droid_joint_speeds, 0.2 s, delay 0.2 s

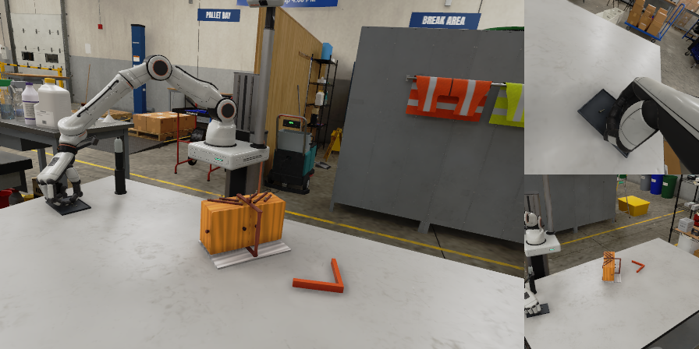R joints 21 57 78 -121 -43 124, 734 -127 2, -18 21 -96, 96 24 -13, 0, tips 24 55 155, 26 76 157, 9 62 105, -14 57 93, -30 55 84. Torso joints 532. Base. Camera 1207 1000 503, -81 -51 -30, -56 82 10

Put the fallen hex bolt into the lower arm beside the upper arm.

[0.00, -0.03, 0.01, -0.01, -0.01, 0.03, 1.00, 0.000, 0.000, 0.000, 0.000, 0.000, 0.000, 0.000, 0.000, -0.005, 0.000, 0.000, -0.005, -0.001, 0.003, -0.005, 0.000, 0.000, 0.000, 0.00]
